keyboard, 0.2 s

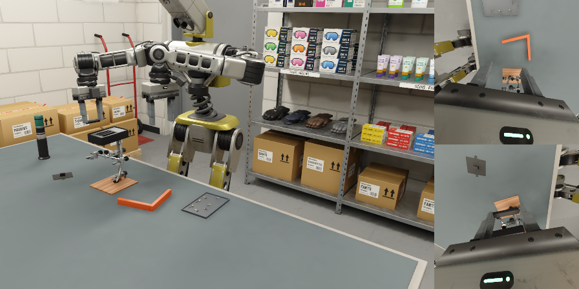R -454 371 1335, 8 99 -11, 63 4 77, 54. L -173 320 1160, 0 100 0, -72 0 -70, 62. Base. Camera 595, 1 33 94, 100 -2 0

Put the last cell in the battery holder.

R> d26 r11 s34 i2 q1 j1 x7
